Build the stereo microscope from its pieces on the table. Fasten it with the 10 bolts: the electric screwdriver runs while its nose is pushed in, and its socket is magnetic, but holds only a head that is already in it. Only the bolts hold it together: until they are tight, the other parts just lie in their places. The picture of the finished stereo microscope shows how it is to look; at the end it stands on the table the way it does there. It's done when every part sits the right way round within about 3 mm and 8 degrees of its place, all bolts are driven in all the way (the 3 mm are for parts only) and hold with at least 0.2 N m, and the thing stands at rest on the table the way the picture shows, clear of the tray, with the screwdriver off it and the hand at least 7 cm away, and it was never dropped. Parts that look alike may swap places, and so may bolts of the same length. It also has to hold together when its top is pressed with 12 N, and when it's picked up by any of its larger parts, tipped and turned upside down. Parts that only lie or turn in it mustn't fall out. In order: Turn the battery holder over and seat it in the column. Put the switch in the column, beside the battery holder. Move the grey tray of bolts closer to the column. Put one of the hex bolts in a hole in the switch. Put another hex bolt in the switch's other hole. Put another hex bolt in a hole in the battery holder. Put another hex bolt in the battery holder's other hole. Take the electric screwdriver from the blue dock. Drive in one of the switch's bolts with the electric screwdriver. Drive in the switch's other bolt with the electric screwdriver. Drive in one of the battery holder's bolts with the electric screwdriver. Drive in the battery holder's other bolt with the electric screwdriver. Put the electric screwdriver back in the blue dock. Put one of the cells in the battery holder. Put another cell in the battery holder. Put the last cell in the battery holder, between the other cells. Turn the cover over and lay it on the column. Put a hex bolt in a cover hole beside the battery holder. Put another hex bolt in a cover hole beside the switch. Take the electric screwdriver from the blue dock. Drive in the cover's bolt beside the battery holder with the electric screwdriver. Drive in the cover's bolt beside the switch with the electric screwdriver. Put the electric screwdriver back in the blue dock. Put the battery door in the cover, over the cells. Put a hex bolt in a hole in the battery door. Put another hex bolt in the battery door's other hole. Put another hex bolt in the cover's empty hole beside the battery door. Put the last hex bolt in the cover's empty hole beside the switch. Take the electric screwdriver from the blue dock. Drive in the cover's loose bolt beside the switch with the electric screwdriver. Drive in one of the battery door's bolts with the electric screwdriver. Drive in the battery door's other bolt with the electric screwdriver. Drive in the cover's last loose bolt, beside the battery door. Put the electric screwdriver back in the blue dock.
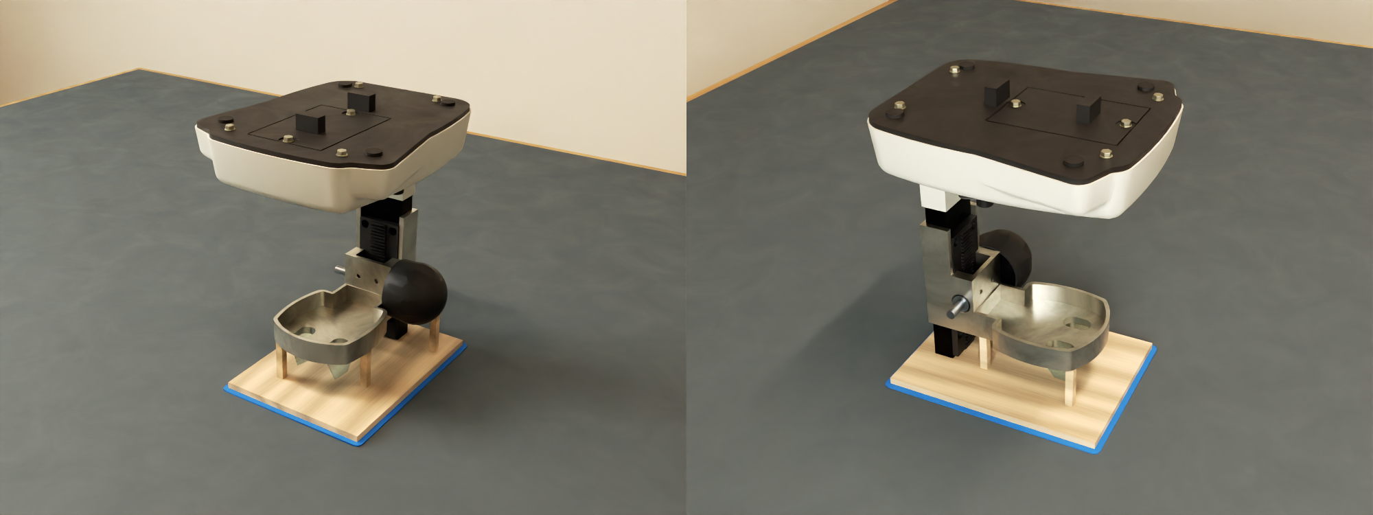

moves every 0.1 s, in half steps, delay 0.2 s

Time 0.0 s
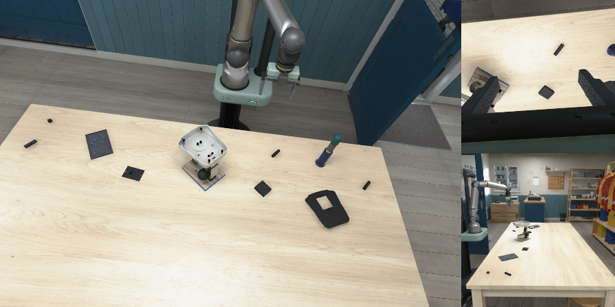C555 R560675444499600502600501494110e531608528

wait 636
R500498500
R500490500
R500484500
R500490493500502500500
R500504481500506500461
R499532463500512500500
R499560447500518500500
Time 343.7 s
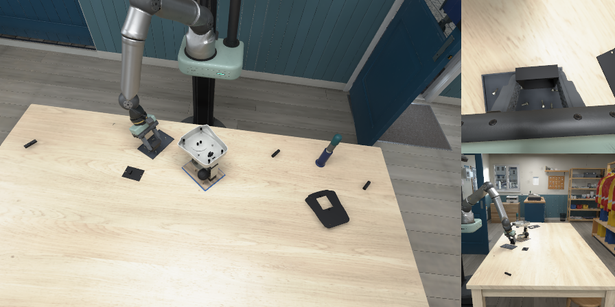C555 R438744424536590476445500416049e438612476

hold
hold
hold
hold
hold
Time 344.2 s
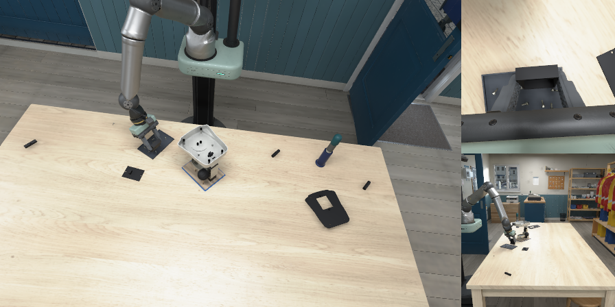C555 R438744424536590476445500416049e438612476

hold
hold
hold
hold
hold
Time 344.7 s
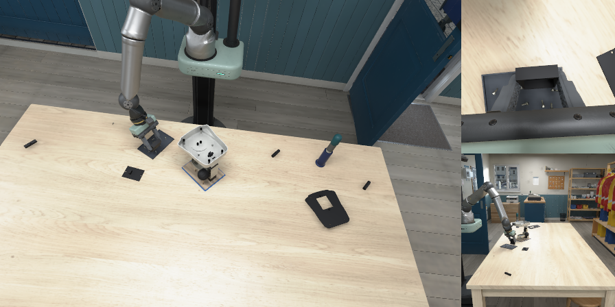C555 R438744424536590476445500416049e438612476

hold
hold
hold
hold
hold
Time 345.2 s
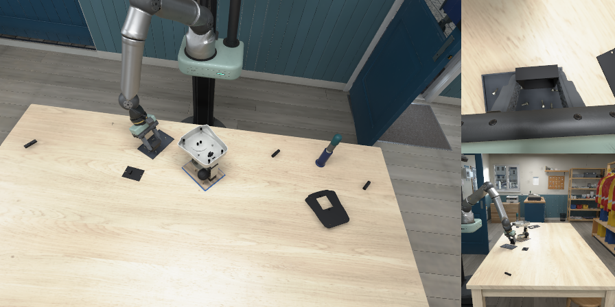C555 R438744424536590476445500416049e438612476

hold
hold
hold
hold
hold
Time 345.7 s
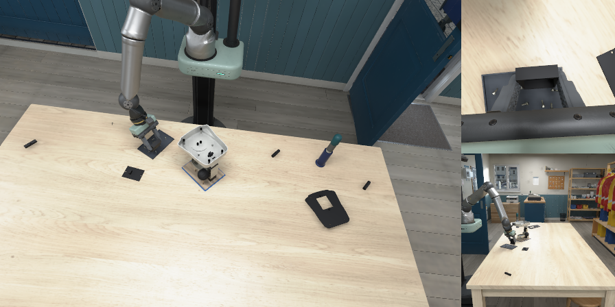C555 R438744424536590476445500416049e438612476

hold
hold
hold
hold
R500498500
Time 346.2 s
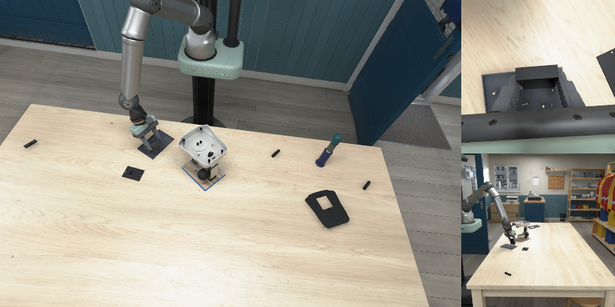C555 R438744424536590476445500416049e438612476

R500494500
R500488500
R500478500
R500462500505500504500
R502446499511502510500
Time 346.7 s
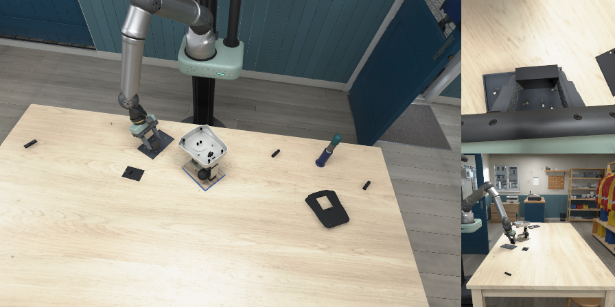C555 R438742424536590476445500416049e440610477

R508430498516502516500
R515418498521502520500
R525410495524504525500
R534410491525504527500
R541414487527504526500
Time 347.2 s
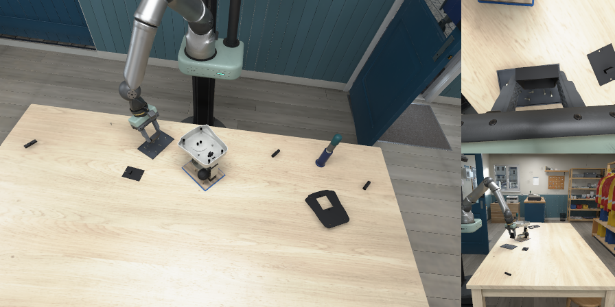C555 R439726423526595486444503417049e457600478

R546418484527504526500
R554424482526504529500
R562430479525504530500
R565436476524504528500
R568442473524504528500
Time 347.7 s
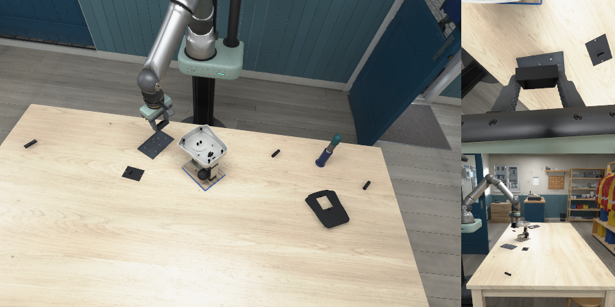C555 R451703420501600509439507421049e485593480

R572450473524504528500
R579462472524504528500
R581476472523504526500
R581496472521502527500
R573522475521502527500
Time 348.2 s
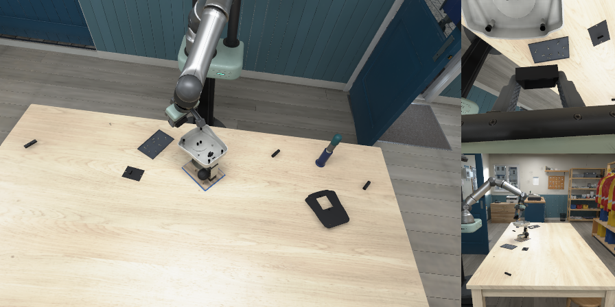C555 R471687412476593530434507425049e504601477

R558546480521502527500
R537564487520502525500
R520570495517502520500
R511562498510502513500
R502546499504502507500
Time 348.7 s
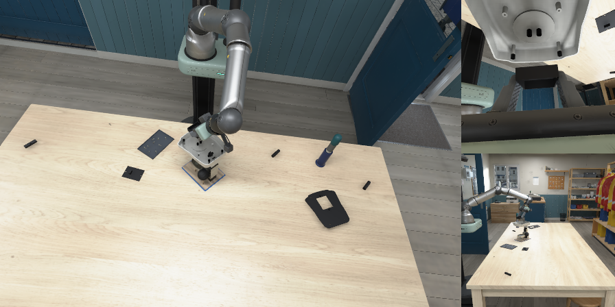C555 R488694406455576547431503428049e516625466

R500530500501500502500
R500518500
R500506500
hold
hold
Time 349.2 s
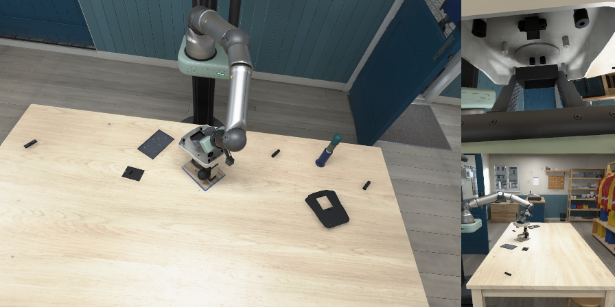C555 R489706406451571551430502429049e517636462

hold
hold
hold
hold
hold
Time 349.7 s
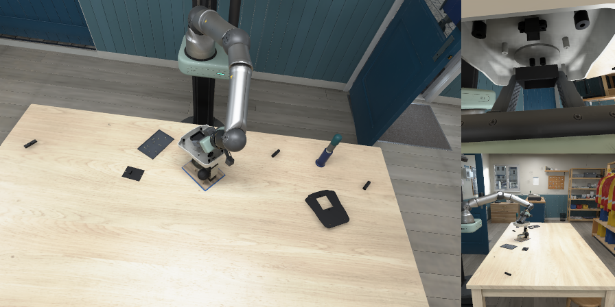C555 R489706406451571551430502429049e517636462

hold
hold
hold
hold
hold
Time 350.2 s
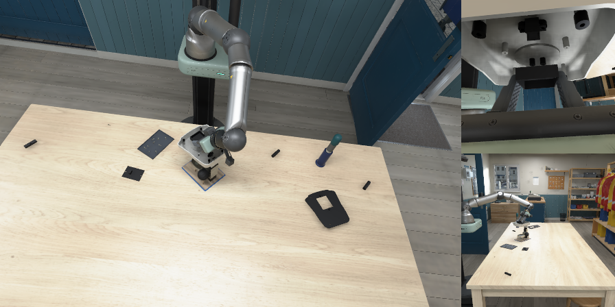C555 R489706406451571551430502429049e517636462

hold
hold
hold
hold
hold
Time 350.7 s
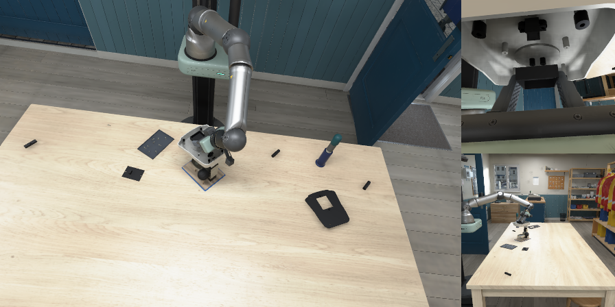C555 R489706406451571551430502429049e517636462

hold
hold
hold
hold
hold
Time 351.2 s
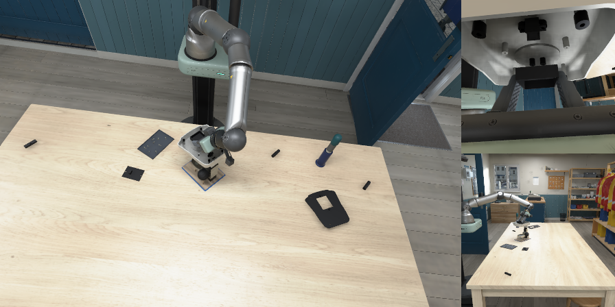C555 R489706406451571551430502429049e517636462

hold
hold
hold
hold
hold
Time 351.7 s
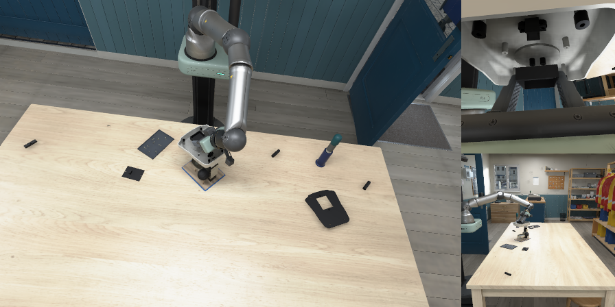C555 R489706406451571551430502429049e517636462

hold
hold
hold
hold
hold
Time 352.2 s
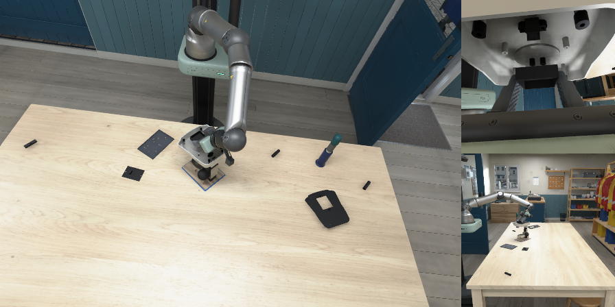C555 R489706406451571551430502429049e517636462

hold
hold
hold
hold
hold
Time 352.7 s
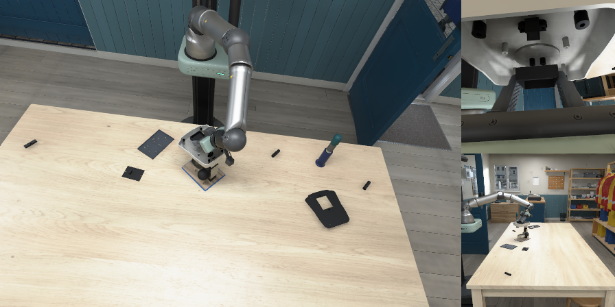C555 R489706406451571551430502429049e517636462

hold
hold
hold
hold
hold
